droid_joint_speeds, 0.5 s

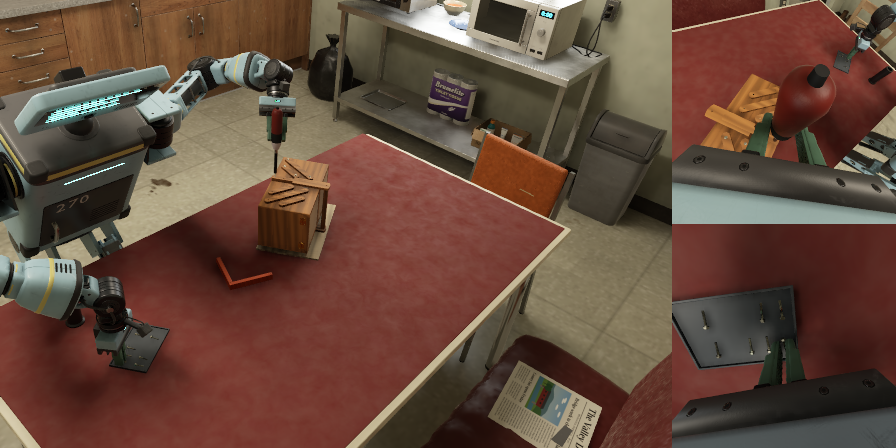R joints 130 32 -123 100 94 -61 -154, 508 -174 15, 0 0 -100, 63 -77 0, 7. L joints 107 122 -60 111 139 -75 -51, 321 511 324, 52 -49 -70, -68 -73 1, 33. Torso joints 363. Base. Camera 1482 -586 1174, -51 63 -59, 73 68 8

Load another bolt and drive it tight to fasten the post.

[0.00, 0.00, 0.00, 0.00, 0.00, 0.00, 0.00, 1.00, 0.00, 0.01, -0.02, 0.02, 0.00, 0.02, -0.01, 0.79, 0.000, 0.000, 0.000, 0.000]
